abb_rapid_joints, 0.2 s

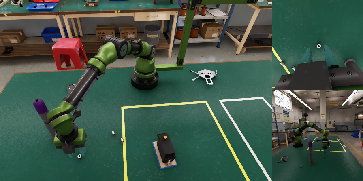R joints 33 56 -3 56 -21 81 -59, 469 -324 62, 0 0 -100, 0 -100 0, 36. Camera 801 -128 683, -73 7 -68, 9 100 0
MoveAbsJ [33.4,55.8,-2.7,55.8,-20.8,81.2,-58.9], vmax, fine, tool0;
g_MoveTo 36.0;

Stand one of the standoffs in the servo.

MoveAbsJ [33.3,57.0,-2.6,54.8,-20.7,80.7,-58.7], vmax, fine, tool0;
g_MoveTo 31.0;
